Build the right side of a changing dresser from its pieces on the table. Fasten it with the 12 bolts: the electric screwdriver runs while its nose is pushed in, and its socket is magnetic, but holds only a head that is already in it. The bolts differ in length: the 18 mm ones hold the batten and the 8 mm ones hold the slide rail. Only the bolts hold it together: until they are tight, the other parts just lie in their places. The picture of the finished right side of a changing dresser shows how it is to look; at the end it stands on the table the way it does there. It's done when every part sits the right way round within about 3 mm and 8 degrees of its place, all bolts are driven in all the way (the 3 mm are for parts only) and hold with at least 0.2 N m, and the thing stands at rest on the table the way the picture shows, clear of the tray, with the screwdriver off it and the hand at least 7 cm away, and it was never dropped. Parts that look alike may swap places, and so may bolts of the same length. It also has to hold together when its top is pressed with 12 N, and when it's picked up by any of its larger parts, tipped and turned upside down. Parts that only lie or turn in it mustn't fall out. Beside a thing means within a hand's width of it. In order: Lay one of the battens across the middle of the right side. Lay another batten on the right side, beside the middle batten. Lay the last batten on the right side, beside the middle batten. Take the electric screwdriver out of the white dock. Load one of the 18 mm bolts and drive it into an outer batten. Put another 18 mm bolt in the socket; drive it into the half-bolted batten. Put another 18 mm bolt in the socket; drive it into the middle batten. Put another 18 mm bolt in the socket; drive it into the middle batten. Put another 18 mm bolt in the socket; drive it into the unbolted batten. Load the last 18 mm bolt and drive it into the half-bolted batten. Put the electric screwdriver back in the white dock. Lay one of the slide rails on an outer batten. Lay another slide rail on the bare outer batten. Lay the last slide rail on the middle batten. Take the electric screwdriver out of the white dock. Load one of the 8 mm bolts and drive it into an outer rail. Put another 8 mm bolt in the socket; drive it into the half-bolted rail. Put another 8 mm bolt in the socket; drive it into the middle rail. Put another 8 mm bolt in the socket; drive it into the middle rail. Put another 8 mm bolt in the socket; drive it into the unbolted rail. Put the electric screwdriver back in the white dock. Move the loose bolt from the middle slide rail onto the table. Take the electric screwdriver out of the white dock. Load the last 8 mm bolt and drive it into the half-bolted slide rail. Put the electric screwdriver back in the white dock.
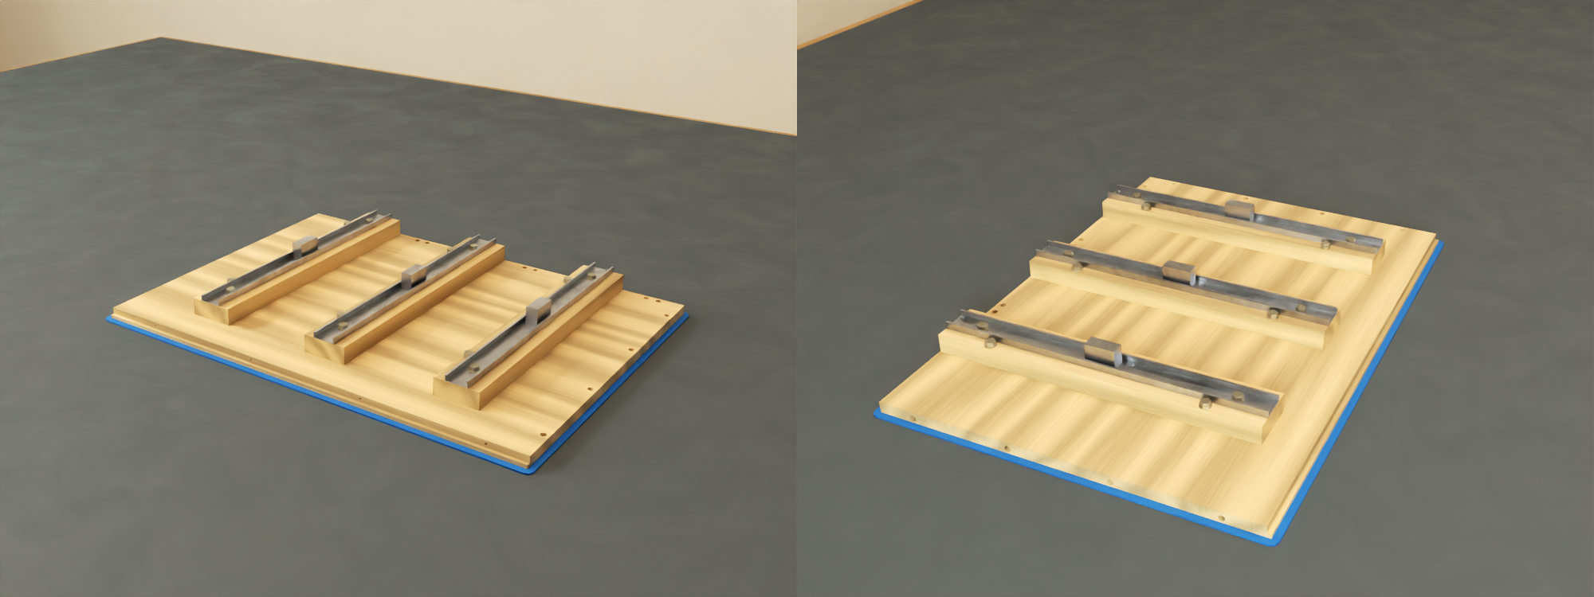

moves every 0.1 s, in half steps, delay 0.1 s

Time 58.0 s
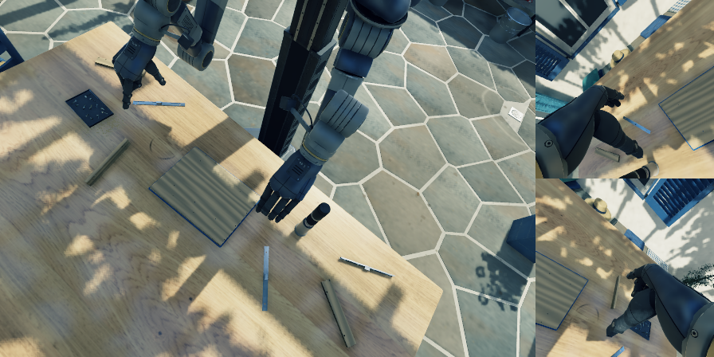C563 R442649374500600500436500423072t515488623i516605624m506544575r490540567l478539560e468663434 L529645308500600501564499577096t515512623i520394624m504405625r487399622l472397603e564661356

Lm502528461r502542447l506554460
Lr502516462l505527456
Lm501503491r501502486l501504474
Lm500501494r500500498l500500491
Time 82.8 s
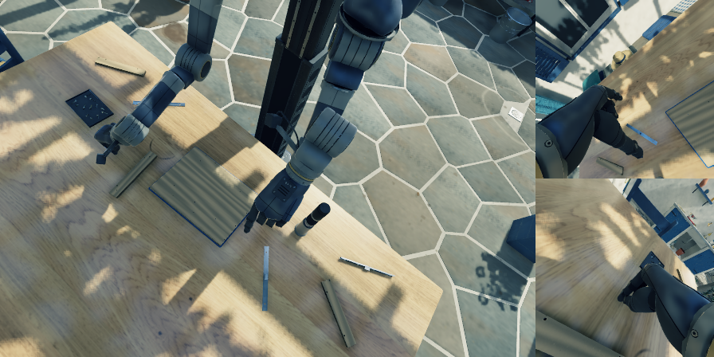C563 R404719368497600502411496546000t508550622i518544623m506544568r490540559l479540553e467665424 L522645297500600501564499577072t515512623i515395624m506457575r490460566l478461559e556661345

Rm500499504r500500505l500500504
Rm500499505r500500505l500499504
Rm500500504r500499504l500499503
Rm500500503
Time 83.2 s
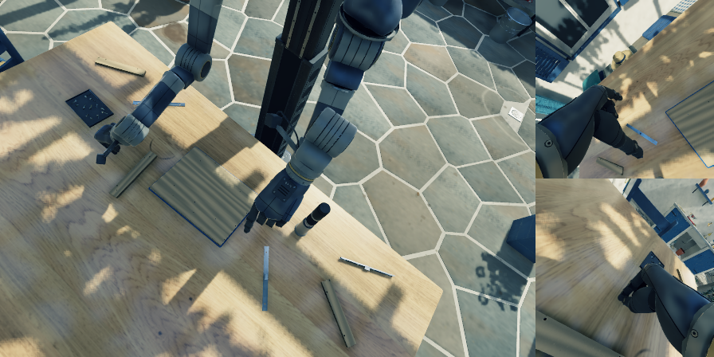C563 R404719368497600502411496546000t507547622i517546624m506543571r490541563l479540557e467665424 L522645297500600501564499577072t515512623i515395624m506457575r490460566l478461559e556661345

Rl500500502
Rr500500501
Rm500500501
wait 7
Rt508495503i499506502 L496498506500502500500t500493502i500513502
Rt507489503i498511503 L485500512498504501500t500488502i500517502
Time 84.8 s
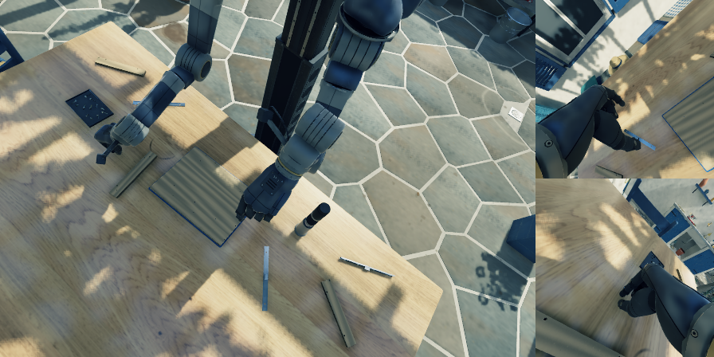C563 R404718367497600502411496546004t513533625i515561628m506543574r490540566l479539560e467665424 L514646301501600498570501571050t515499625i515413626m506457575r490460566l478461559e555662348

R503452509500492500500i500502499 L421540548489536500500t500489500i500505500
R506442517499480498500t500499500i500500499 L421546548490534502500t500497500i500503500
R508444527499468498500 L423548547490532502500t501485498i502516497m500500498r500500498l501500499
R509454537500454500500 L423550545490532502500t502471494i504531491m500500497r500500497l501500497
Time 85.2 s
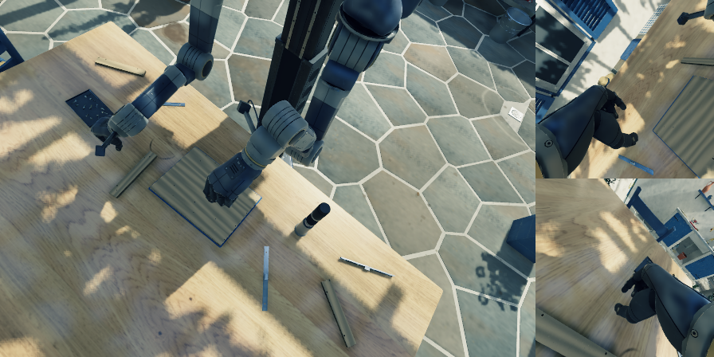C563 R405709369497600501408497539014t515527624i515567626m506543574r490540566l479539560e469667428 L496655311500600490586505550034t515488625i515422626m506457575r490460566l478461559e555666357

R511464543500446500500 L423552545492532501500t503463490i504534488m500500497r500500497
R513468547502442499500 L425554544491530499500t499507502i498485503m500500501r500500501l500500501
R512468551502440499500 L424554542489530500500t498520504l500500502
R513470553499440498500 L426554542490530502500t498521504
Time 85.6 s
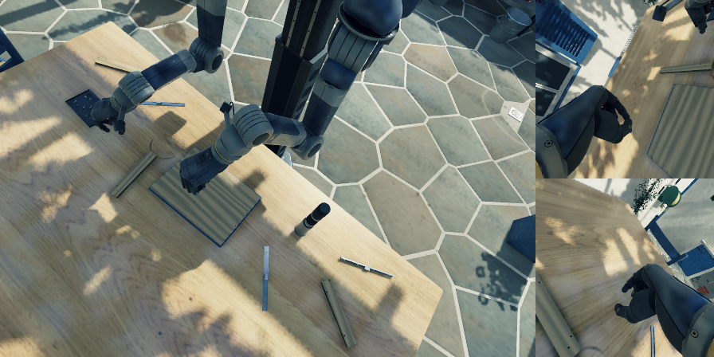C563 R407700378498600501400498501014t515526624i515567626m506543574r490540566l479539560e477671442 L479667320498599484596507527000t517463620i517448619m506457572r490460564l479461557e556668363

R513472553499440498500 L426556544492530501500m500500501l500500501
R513472553502440499500 L425556544492532501500
R515472552502438499500 L425556544490532502500
R515476552501438497500 L426556544490530502500
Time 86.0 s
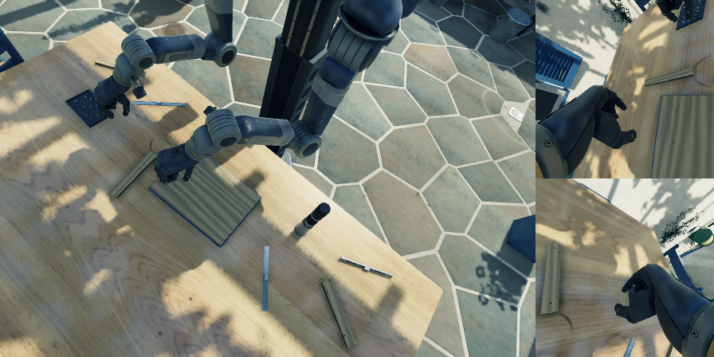C563 R410694390499600500410499456014t515526624i515567626m506543574r490540566l479539560e487672451 L462679330494597478600507503029t515483624i515423626m506457574r490460566l479461559e554668363

R514480550499442498500 L426556542490530502500
R514482544500446500500 L428556541490532502500
R510486535500454500500 L427556539492534501500
R507490525500470500500 L425558540490534502500
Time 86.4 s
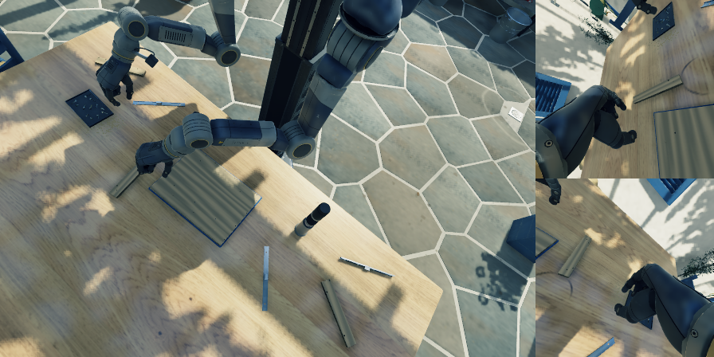C563 R413689400499600500437500422014t515526624i515567626m506543574r490540566l479539560e490671452 L445692339488595473598506479029t515484624i515423626m506457574r490460566l478461559e548666361

R505496515502484499500 L428554541490534502500
R505498507502492499500 L433548539492532501500
L445536530494524500500
L463522520494514502500
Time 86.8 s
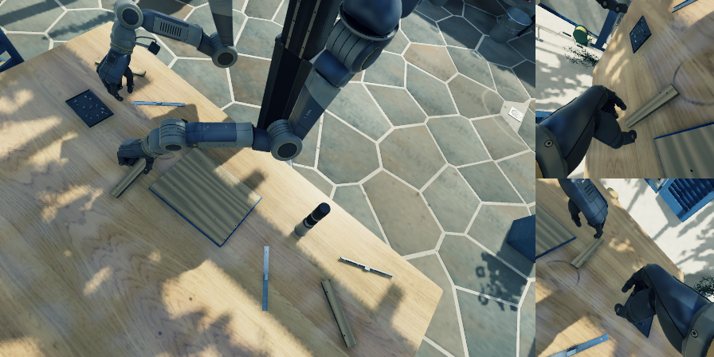C563 R414688404499600500450500413014t515526624i515567626m506543574r490540566l479539560e488672450 L428704349481594470589503454029t515484624i515423626m506457574r490460566l478461559e537661356

L478510510497508503500
L492504503
hold
L504498501
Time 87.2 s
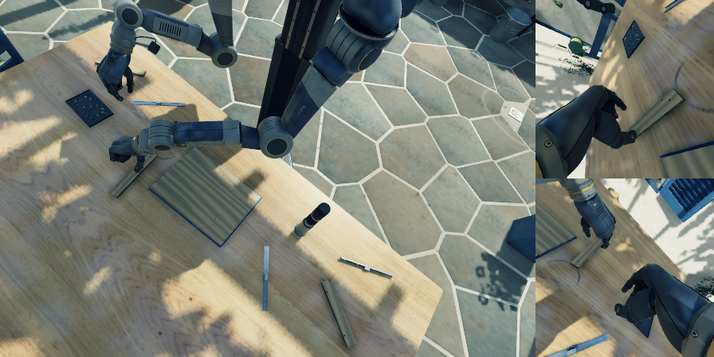C563 R414688404500600500450500413014t515526624i515567626m506543574r490540566l479539560e488672450 L422708351478593469585502448029t515484624i515423626m506457574r490460566l478461559e531658356

hold
hold
L502498499
hold
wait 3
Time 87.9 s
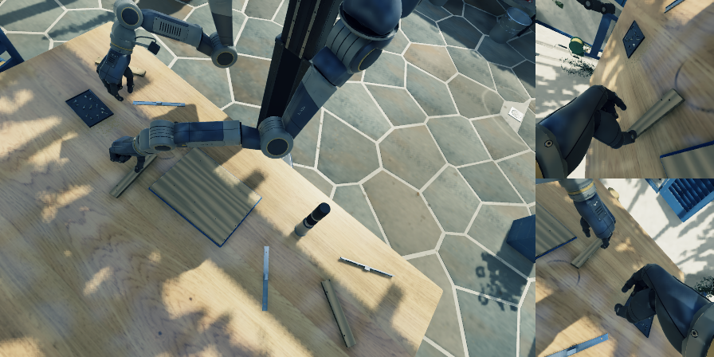C563 R414688404500600500450500413014t515526624i515567626m506543574r490540566l479539560e488672450 L422708351478593469585503448029t515484624i515423626m506457574r490460566l478461559e531658356

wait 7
L503506501
L503518501
L502534499
L502548499
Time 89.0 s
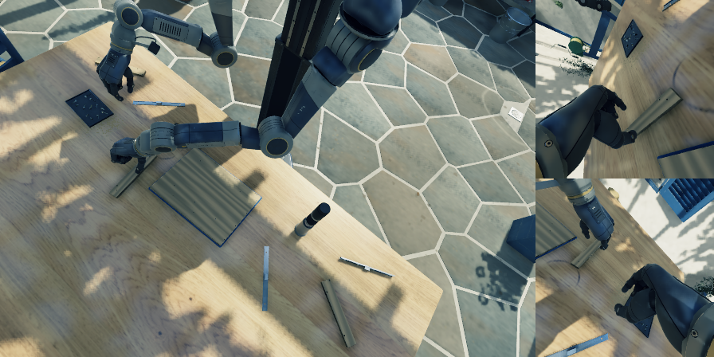C563 R414688404499600500450500413014t515526624i515567626m506543574r490540566l479539560e488672450 L422711351478593469585502448029t515484624i515423626m506457574r490460566l478461559e531658356

L502550499
L503542501500500500500
L503528501
L503514501
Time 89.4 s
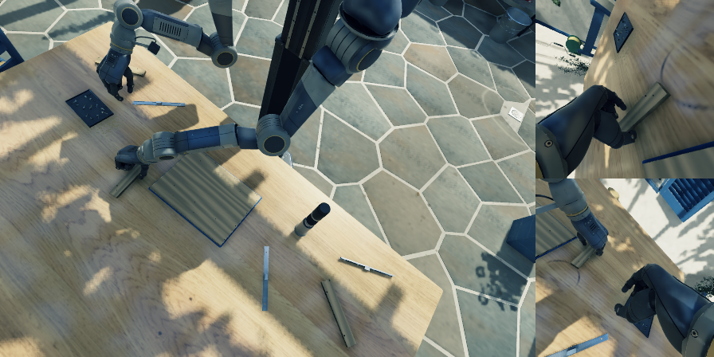C563 R414688404500600501450500413014t515526624i515567626m506543574r490540566l479539560e488672450 L422721351479593469585502448029t515484624i515423626m506457574r490460566l478461559e530658357

L502504499
Lt501499500
hold
Lt501498500i500501500
R502498499 Lt501495500i500505500
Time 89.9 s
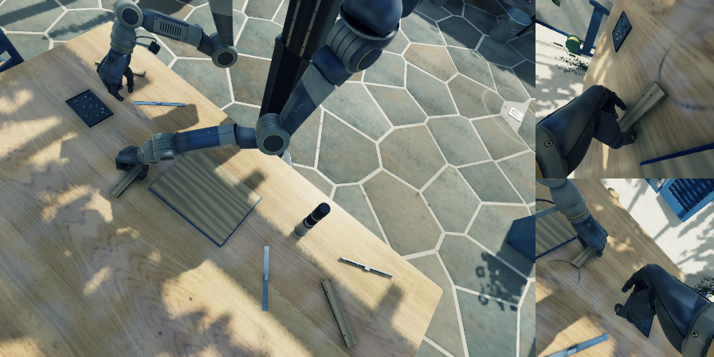C563 R414688404499600500450500413014t515526624i515567626m506543574r490540566l479539560e488672450 L422722351479593469585502448029t514484624i515423626m506457574r490460566l478461559e529657358

hold
Li500506500
Lt501495500i500506500
Li500506500
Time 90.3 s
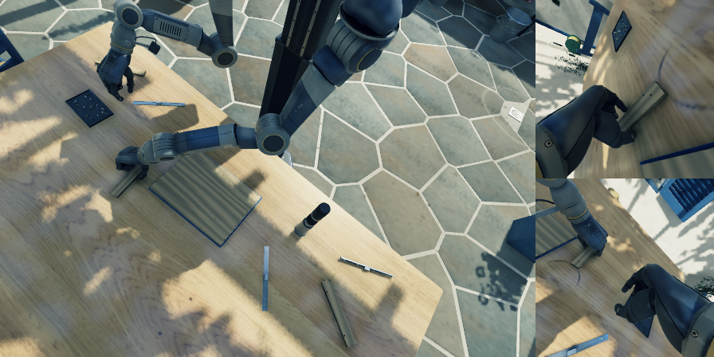C563 R414688404499600501450500413014t515526624i515567626m506543574r490540566l479539560e488672450 L422722351479593469585502448025t514482624i515429626m506457574r490460566l478461559e529657358

Lt501495500i500506500
Lt501495500i500506500
Lt501494500i500502500
hold
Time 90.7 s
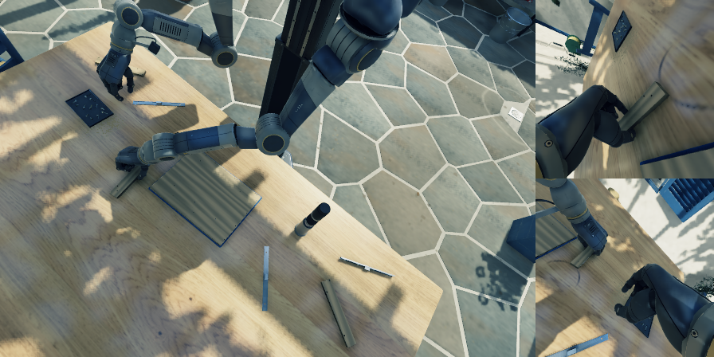C563 R414688404499600500450500413014t515526624i515567626m506543574r490540566l479539560e488672450 L422722351479593469585502448020t514481624i515434626m506457574r490460566l478461559e529657358

Lt502494500
Lt502493500
Lt502497499i500503499
L503504501t502493498i501508498m500500499r500500499l500500499
Lt502488498i501512497m500500497r500500497l500500497
Lt503484497i502513496l501500497
Lt503485497m500500497r500500497
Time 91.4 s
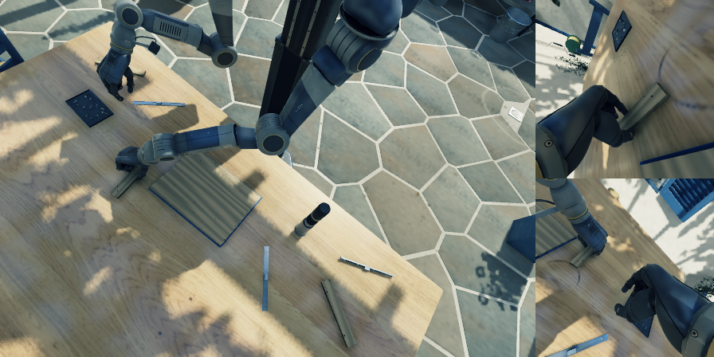C563 R414688404499600500450500413014t515526624i515567626m506543574r490540566l479539560e488672450 L422722351479593469585502448017t513478624i516438625m506456573r490460565l478461558e529657358

Lt503484497m500500497r500500497l501499498
Lm500500497l501499498
Li501511497m500500497r500500497l500500498
Lm500500497r500500497l500500498
Lm500500497l500500498
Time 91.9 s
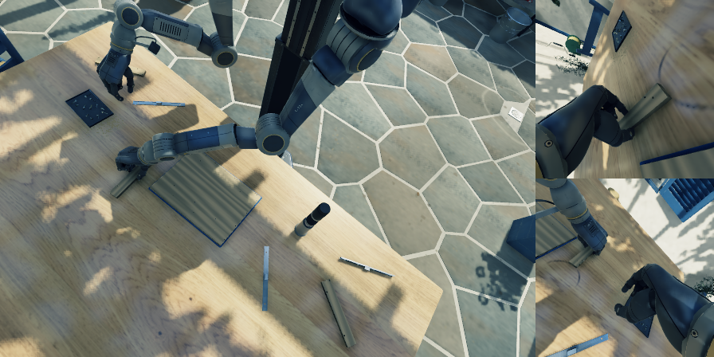C563 R414688404499600500450500413014t515526624i515567626m506543574r490540566l479539560e488672450 L422722351479593469585502448016t513478624i516438625m507456568r490460560l479460555e529657358

Lt504485497m500500497r500499497l500499498
Lm500500497l500499498
L503498501
L503492501m500499498r499499499l500499499
L503476501
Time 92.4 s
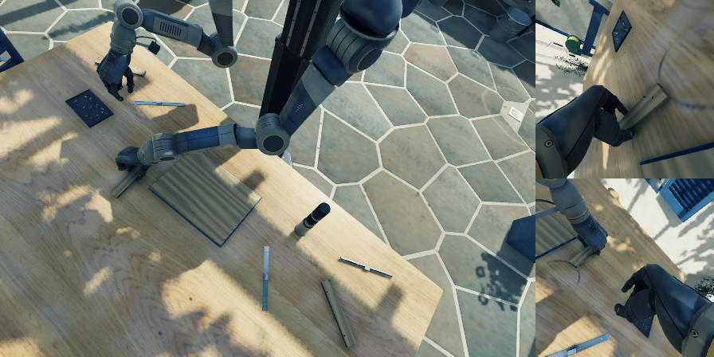C563 R414688404499600501450500413014t515526624i515567626m506543574r490540566l479539560e488672450 L422722351479593469585502448016t513477624i515438625m507456564r490459557l478459551e529657358

L504456501t502485497r499498499
L518442498t501485497i502512496
L535434496500502500500
L557436492
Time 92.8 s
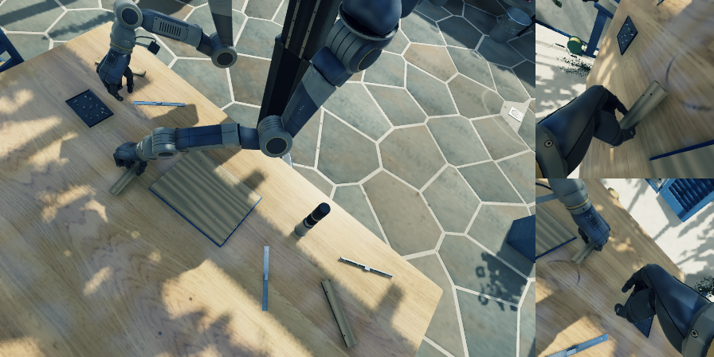C563 R414688404500600500450500413014t515526624i515567626m506543574r490540566l479539560e488672450 L423714351478593469585502448016t515477624i515437626m507455563r490457556l478458551e532659357

L578444487500504500500i502513496
L592458484
L599472481501504497500t500486497
L601484480501506497500
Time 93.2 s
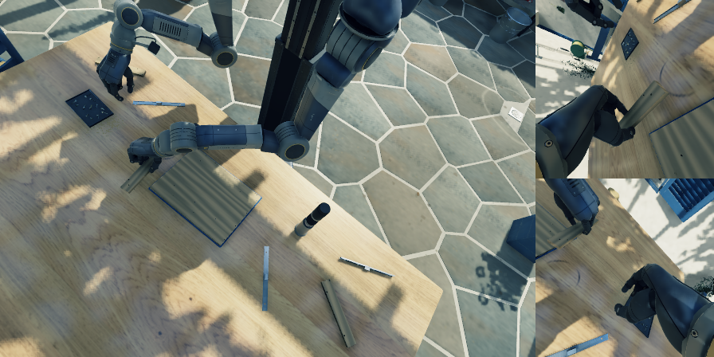C563 R414688404500600500450500413014t515526624i515567626m506543574r490540566l479539560e488672450 L439702348477592469584503446016t515477624i515437625m507455563r489457556l478458551e546665359

L601492480500506500500
L602500482499504498500
L602508482499504498500
L600520483499506498500
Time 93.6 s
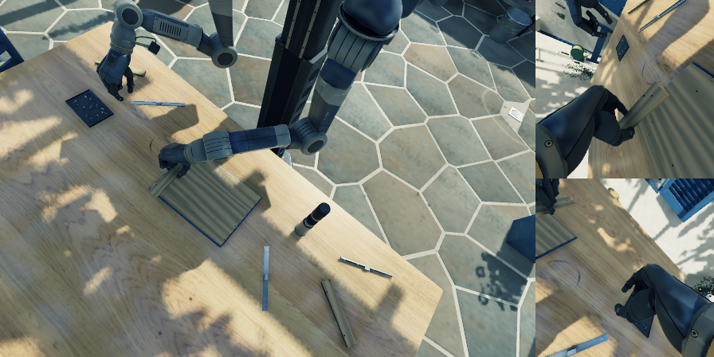C563 R414688404500600500450500413014t515526624i515567626m506543574r490540566l479539560e488672450 L461700344476593470582503443016t514476624i515437625m507455563r489457556l478458551e562671370

L598532484
L584542487501504497500
L566550489502504499500
L542550493
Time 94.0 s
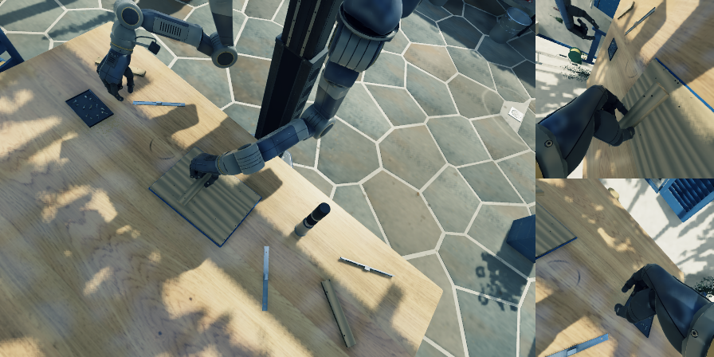C563 R414688404500600500450500413014t515526624i515567626m506543574r490540566l479539560e488672450 L479705341476593471581503441016t514476624i515437625m507455563r489457556l478458551e569671386

L520546497499502498500
L508534499
L504520501
L503508501
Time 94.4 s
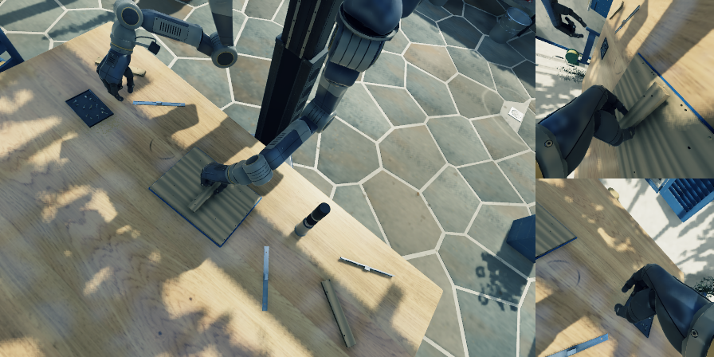C563 R414688404499600501450500413014t515526624i515567626m506543574r490540566l479539560e488672450 L487716339475593472579502439016t514476624i515437625m507455563r489457556l478458551e570671390

hold
hold
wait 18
Lt500486497i502514496
hold
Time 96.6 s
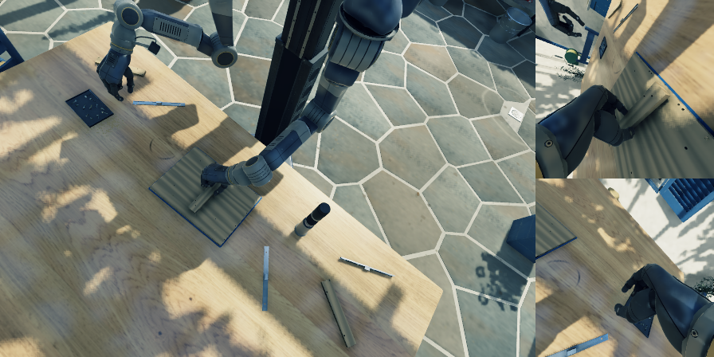C563 R414688404499600501450500413014t515526624i515567626m506543574r490540566l479539560e488672450 L487717339476593472579502439016t514476624i515437625m507455563r489457556l478458551e570671390

hold
Lt502487497
hold
hold
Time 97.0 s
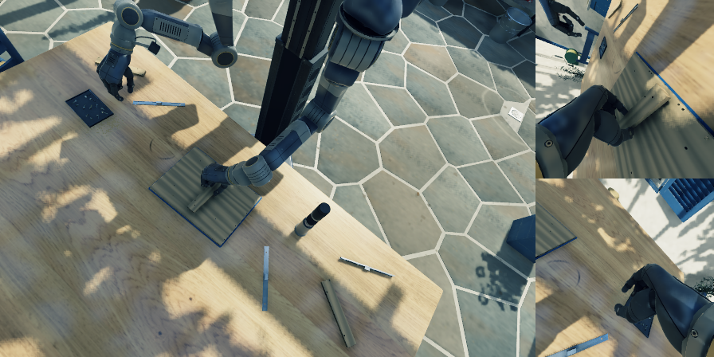C563 R414688404499600501450500413014t515526624i515567626m506543574r490540566l479539560e488672450 L487717339476593472579502439015t512476624i515437626m507455563r489457556l478458551e570671390

Lt502486497
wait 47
Lt503486497
hold
hold
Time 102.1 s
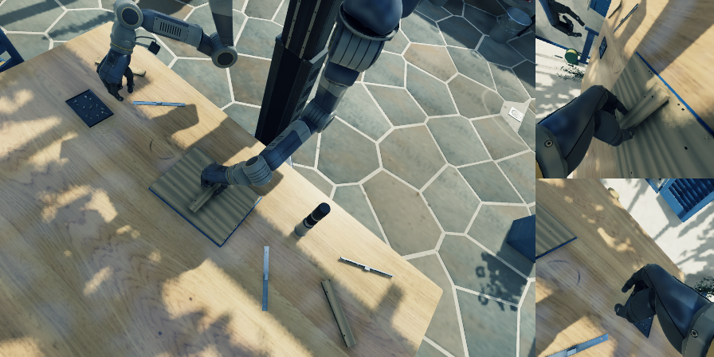C563 R414688404499600501450500413014t515526624i515567626m506543574r490540566l479539560e488672450 L487717339476593472579502439016t513477624i515437626m507455563r489457556l478458551e570671390

hold
Lt501486497
hold
hold
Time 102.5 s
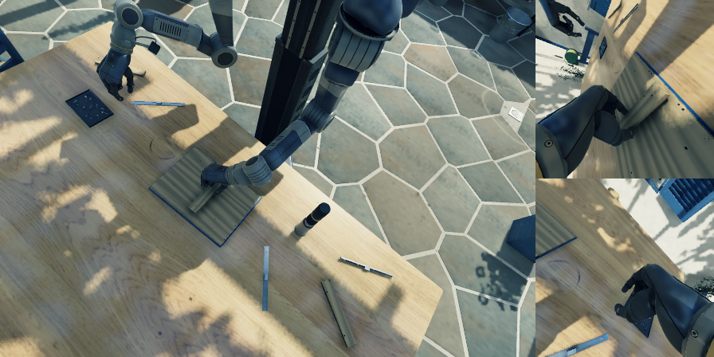C563 R414688404499600501450500413014t515526624i515567626m506543574r490540566l479539560e488672450 L487717339476593472579502439016t514477624i515437626m507455563r489457556l478458551e570671390

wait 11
Lt501486497
hold
hold
hold
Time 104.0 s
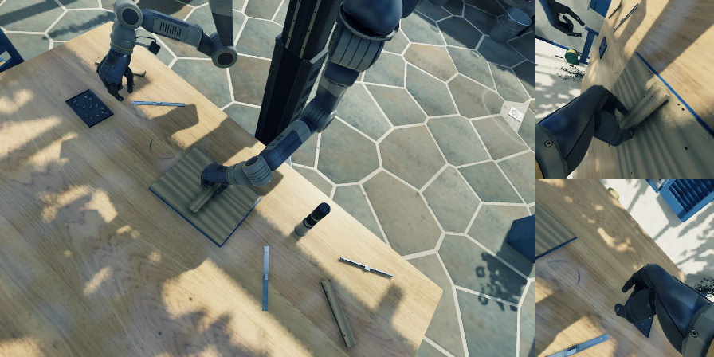C563 R414688404499600501450500413014t515526624i515567626m506543574r490540566l479539560e488672450 L487717339476593472579502439016t513477624i515437626m507455563r489457556l478458551e570671390

hold
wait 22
L501504502501498502500
L499508503
L499510503501498504500
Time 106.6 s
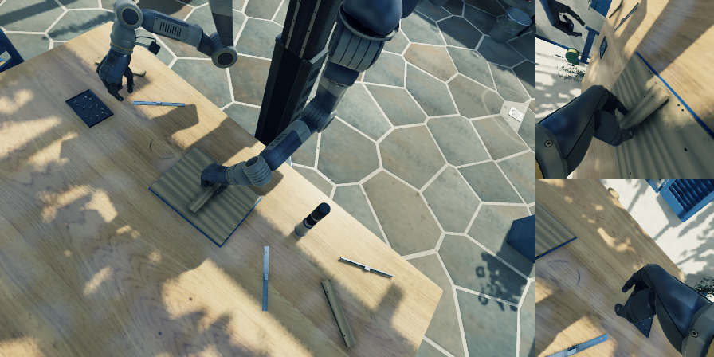C563 R414688404499600501450500413014t515526624i515567626m506543574r490540566l479539560e488672450 L487718339475593472580503440016t513477624i515437626m507455563r489457556l478458551e570671391

L499510504501496504500t501487497
L499508504
L499504503501500502500
L499502503
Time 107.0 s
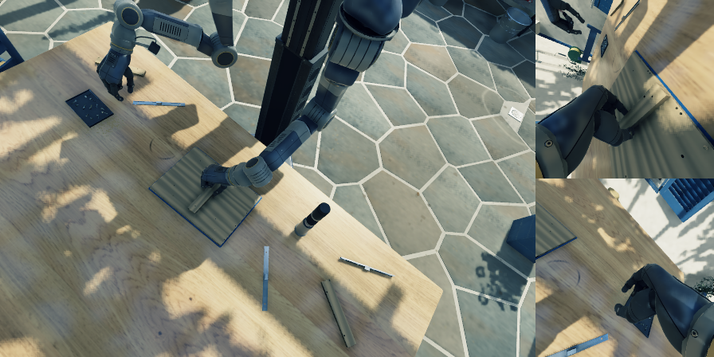C563 R414688404499600501450500413014t515526624i515567626m506543574r490540566l479539560e488672450 L486720340474593472581505441016t513477624i515437626m507455563r489457556l478458551e570671392

L499500503t501486497
L497500503t501487497
L497500503
hold
